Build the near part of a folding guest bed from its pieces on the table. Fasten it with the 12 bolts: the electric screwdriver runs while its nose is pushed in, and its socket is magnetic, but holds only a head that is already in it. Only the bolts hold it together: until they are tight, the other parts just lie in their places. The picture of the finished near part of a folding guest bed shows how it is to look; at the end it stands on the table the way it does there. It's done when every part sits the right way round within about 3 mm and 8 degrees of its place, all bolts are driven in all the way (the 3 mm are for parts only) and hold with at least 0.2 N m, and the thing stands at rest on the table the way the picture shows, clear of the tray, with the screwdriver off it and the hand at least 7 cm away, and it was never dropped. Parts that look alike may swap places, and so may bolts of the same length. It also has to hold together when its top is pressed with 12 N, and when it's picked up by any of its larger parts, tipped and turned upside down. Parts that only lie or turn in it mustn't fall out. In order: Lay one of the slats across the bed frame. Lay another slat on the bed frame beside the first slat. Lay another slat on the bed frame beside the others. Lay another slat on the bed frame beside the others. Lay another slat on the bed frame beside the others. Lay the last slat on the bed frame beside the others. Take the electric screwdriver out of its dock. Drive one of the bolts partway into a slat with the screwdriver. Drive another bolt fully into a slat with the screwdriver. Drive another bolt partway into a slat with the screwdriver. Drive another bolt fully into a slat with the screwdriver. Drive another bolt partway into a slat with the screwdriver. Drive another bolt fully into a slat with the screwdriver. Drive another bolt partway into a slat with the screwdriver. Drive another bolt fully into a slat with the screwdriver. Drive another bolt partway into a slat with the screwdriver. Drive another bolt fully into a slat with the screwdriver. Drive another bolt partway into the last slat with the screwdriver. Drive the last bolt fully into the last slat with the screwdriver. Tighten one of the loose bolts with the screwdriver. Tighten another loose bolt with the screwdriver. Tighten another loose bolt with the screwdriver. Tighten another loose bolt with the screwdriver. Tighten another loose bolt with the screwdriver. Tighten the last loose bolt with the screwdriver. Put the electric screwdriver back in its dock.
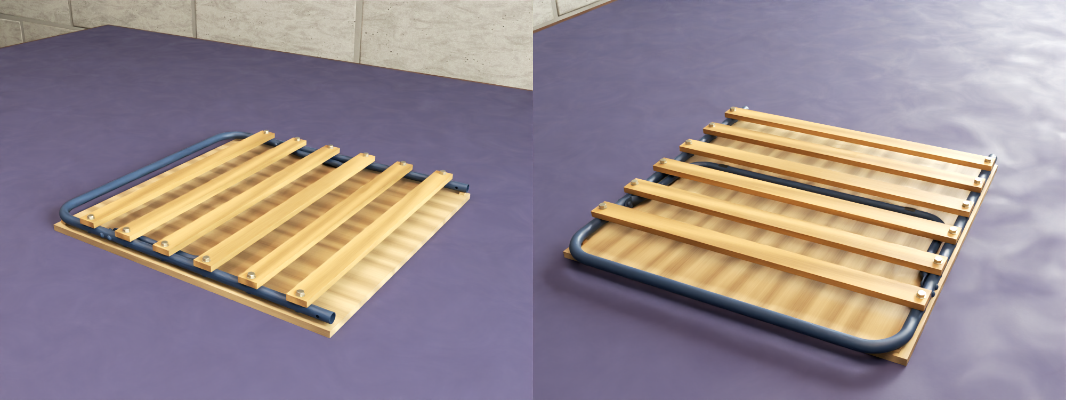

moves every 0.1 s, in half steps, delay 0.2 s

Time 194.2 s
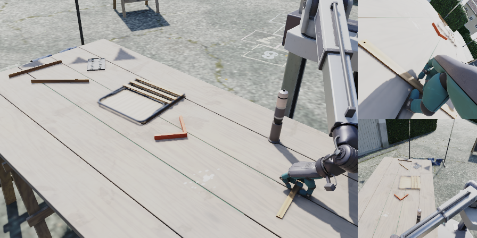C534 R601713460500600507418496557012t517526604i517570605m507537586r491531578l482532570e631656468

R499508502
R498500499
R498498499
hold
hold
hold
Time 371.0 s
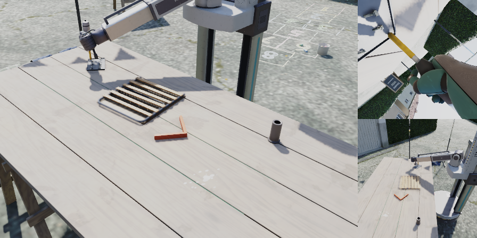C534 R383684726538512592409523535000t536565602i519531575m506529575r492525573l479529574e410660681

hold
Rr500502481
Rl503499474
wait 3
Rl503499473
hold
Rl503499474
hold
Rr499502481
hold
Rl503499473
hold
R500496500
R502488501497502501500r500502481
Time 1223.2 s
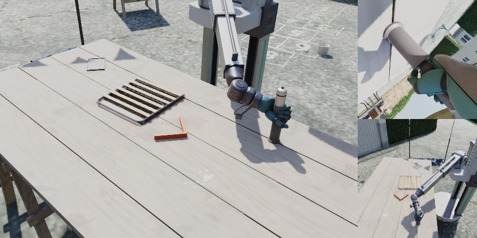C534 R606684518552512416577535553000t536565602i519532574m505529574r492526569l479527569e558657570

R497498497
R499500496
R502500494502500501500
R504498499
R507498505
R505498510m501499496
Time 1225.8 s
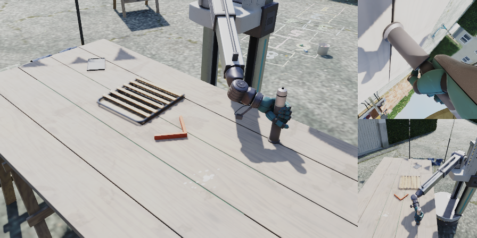C534 R606684518552512416578535553000t536566601i519531573m506529574r492526569l479527569e559657570

hold
hold
hold
Ri501499493r500503485
hold
Rt498502499
hold
Ri501499494
hold
hold
hold
hold
hold
hold
hold
Rt498503499m500501497l503502480
hold
hold
hold
hold
hold
Rm500500497
Ri500499494
hold
hold
hold
Rm500499496
hold
hold
hold
hold
Rm500500497
hold
hold
hold
Ri501498494
hold
hold
hold
hold
hold
hold
hold
Rl502501481
hold
hold
Rl503501481
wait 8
Rl503501481
hold
hold
hold
Ri500499494
hold
hold
Rt497502498l504502481
Ri501499494
Rm501500498
hold
Rl503501480
R497498501t498502500
R498500499
Rm500500497
R497502501
R497502501
R497504501l503501481
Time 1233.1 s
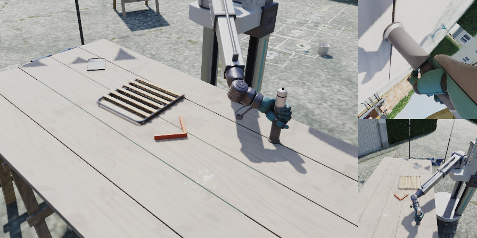C534 R606685517552512416577535553000t536565602i519532573m506529574r492526569l479527569e559658569

R497496501
hold
Rm499500497
hold
hold
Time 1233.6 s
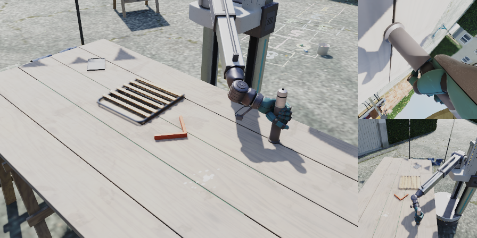C534 R607685517552512416577535553000t536565602i519532573m506529574r492526569l479527569e559658570

hold
Rl502501481
hold
Rl503501481
Rr499503485
Rm501500497
hold
hold
Rt499503499
Ri501498494
hold
hold
Rt498503498
hold
Rm499500497
Rr500503485
hold
Ri500499494
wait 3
Rm501500497l504502481
hold
hold
Rl503502481
Rr499503485l503501481
Rt497503499
hold
Rl503501481
Ri501499495
Rm499500497
R498496499
R499498497l502501481
hold
R500500500t498503498
R497500501l503501481
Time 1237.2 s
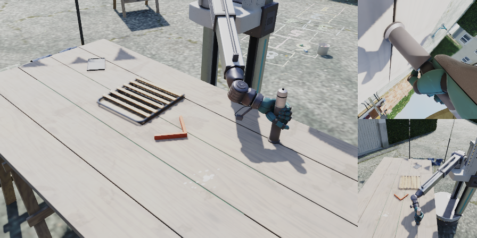C534 R607685517552512416577535553000t536565602i519532574m505529574r492526569l479527569e559658569

R497502501
R497498501500500500500m501499497
hold
hold
R498498499r500503485
hold
Rm500500498
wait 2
Rl503502481
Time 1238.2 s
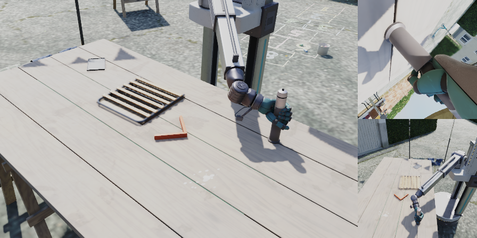C534 R607686517552512416578535553000t536565601i519531573m505529574r492526569l480527569e559659569

hold
hold
hold
Rm499500497
Rr499503485
hold
Rl503501481
Rt498502499m500501498l504501481
Rl503502481
Rl503501481
hold
hold
Rm501500497
hold
hold
Ri500498495
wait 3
Rl502501481
Rm500499497
Rl503501482
hold
Rt498503499i501499495
Rm499500497
hold
hold
Rr500503485
hold
Rt498503498m500500497
hold
Rt498500500i500501500m501500500r500500499l502501499
Rt499496504i500501509m500501503
Rt497481514i502513532m500506518r499501510l501501501
Rt488453521i503540545m499534541r498513533l500505515
Rt483441516i504564535m499563543r495551549l494534533
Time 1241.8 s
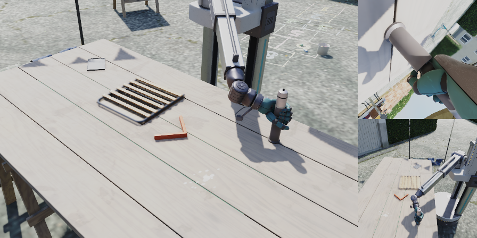C534 R607685517552512415578535553000t536561605i519532579m505529577r492526572l479528571e559659569

Rt484449506i503554514m499559527r496572536l490560528
Rt489468498i499530499r498563513l493559511
Ri498512497m500517499r501531499l497539495
Ri498507498m500511499r501512497l501517494
Ri499503499l501508496
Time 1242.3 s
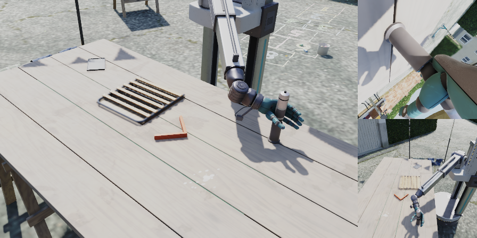C534 R607685517552512415577535553088t517493623i522598620m504596624r487599622l470589604e559658569

Ri500502500r500502499
R495498502
R488498515
R479498531
R469498546
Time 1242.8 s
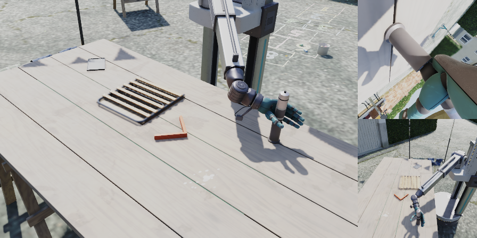C534 R606685518552512415578535553093t515490622i521604619m504605623r488605619l471601599e559658569

R461500557
R459500562
R462500561
R465500553
R470500545
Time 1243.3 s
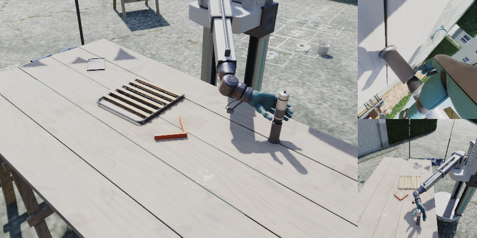C534 R598685531552512416577535553093t515490622i521604619m504605623r488605619l471601598e552658582

R478498533
R484498522
R487500514
R490500509
hold
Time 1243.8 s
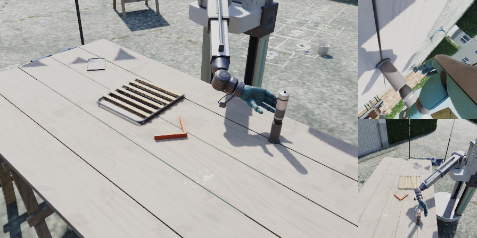C534 R592685541552512416577535553093t515490622i521604619m504605623r488605619l471601598e547657592

hold
hold
hold
hold
hold
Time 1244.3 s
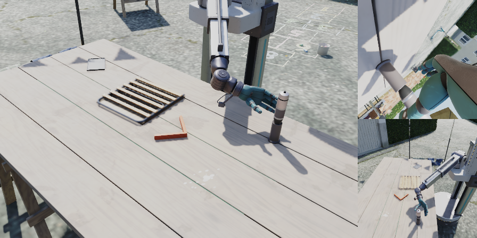C534 R592686542552512416577535553093t515490622i521604619m504605623r488605619l471601598e546657593

hold
hold
hold
hold
hold
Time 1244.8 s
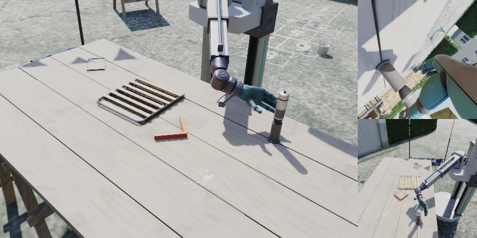C534 R592686542552512416577535553093t515490622i521604619m504605623r488605619l471601598e546657593

done
